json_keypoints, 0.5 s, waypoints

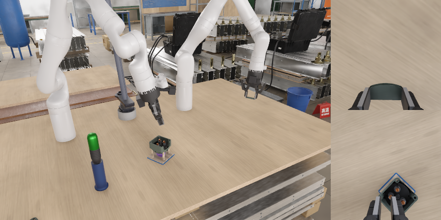R 409 13 169, 0 30 -95, 95 -31 -10, 14. L 243 662 76, 0 -8 -100, 83 55 -4, 43. Camera 1184 -330 605, -82 39 -43, 45 89 -3
{"right": {"points": [409.1, -22.3, 283.1, 393.3, 18.6, 170.1, 425.3, 8.1, 166.9]}, "left": {"points": [242.4, 671.1, 195.8, 269.0, 678.9, 74.9, 216.3, 644.1, 77.5]}}

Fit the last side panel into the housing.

{"right": {"points": [417.3, -25.2, 300.4, 406.5, 47.0, 203.6, 427.0, 23.9, 190.0]}, "left": {"points": [284.8, 572.2, 222.1, 310.9, 554.8, 102.8, 259.2, 530.5, 108.8]}}
